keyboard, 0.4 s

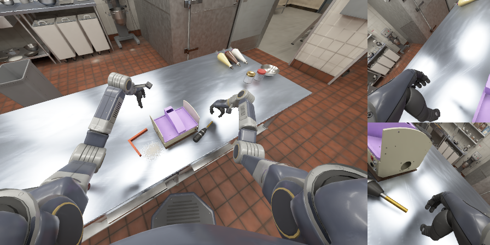R 220 639 541, -1 100 0, -75 -1 66, 38, tips 15 21 124, 24 74 125, 6 73 125, -10 40 66, -21 39 59. L -243 504 528, 0 100 0, 7 0 -100, 69, tips 15 -4 124, 21 -89 125, 4 -89 125, -12 -90 121, -28 -91 109. Base. Camera 675, 0 81 59, 100 0 0

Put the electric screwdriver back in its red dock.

R> a26 r26 s30 x1
